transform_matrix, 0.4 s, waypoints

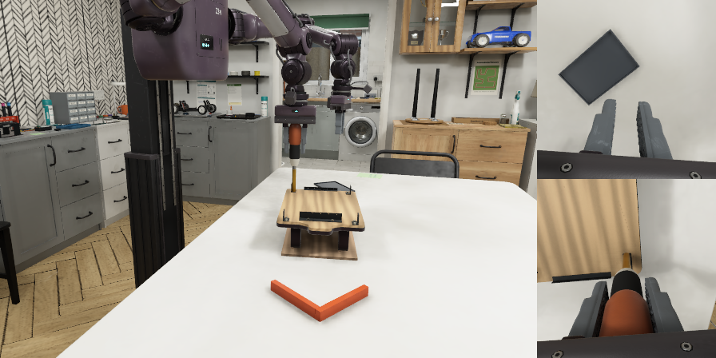R 419 -37 210, 0 -1 -100, -96 -27 0, 34. L 466 291 227, -1 0 -100, -1 -100 0, 20. Base. Camera 778 -1045 395, -39 89 -25, 92 40 1
right matrix: 0.272 -0.962 0.002 0.419 -0.962 -0.272 -0.011 -0.037 0.011 0.001 -1.000 0.210; gripper: 0.034
left matrix: 1.000 -0.005 -0.006 0.466 -0.005 -1.000 -0.003 0.291 -0.006 0.004 -1.000 0.227; gripper: 0.020
base: 0.000 0.000 0.000

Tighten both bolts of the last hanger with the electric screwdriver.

right matrix: 0.272 -0.962 0.003 0.419 -0.962 -0.272 -0.010 -0.038 0.011 0.000 -1.000 0.211; gripper: 0.000
left matrix: 1.000 -0.005 -0.007 0.467 -0.005 -1.000 -0.003 0.291 -0.007 0.004 -1.000 0.227
